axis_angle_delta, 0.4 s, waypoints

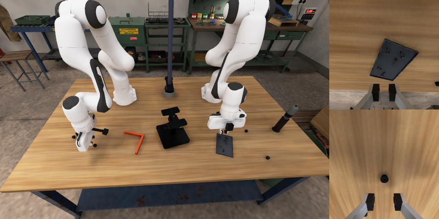R 483 -477 65, 0 0 -100, 100 1 0, 32. L 479 276 91, 24 0 -97, -4 100 -1, 16. Camera 991 -105 770, -72 5 -69, 6 100 1

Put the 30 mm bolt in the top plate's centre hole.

right position: 0.0 0.0 0.1
left position: 0.6 3.2 -3.8; rotation: 0.23 -0.74 -0.63 2.5; gripper: 1.9
